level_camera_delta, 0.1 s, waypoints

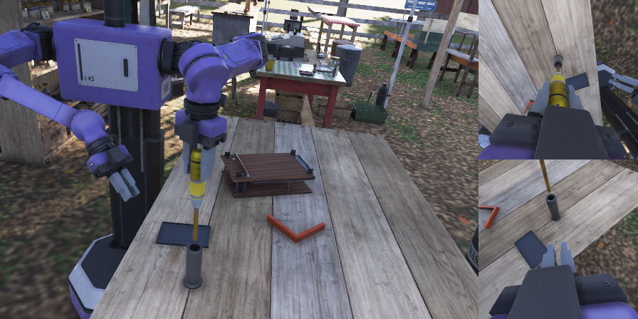R -226 516 785, 62 66 -43, -57 0 -82, 14. L -50 366 668, 0 100 -1, -84 0 55, 34. Base. Camera 685, 4 45 89, 100 -10 0

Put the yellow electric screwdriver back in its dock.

R500500500500501501500 L499499500500501500467 B500500500
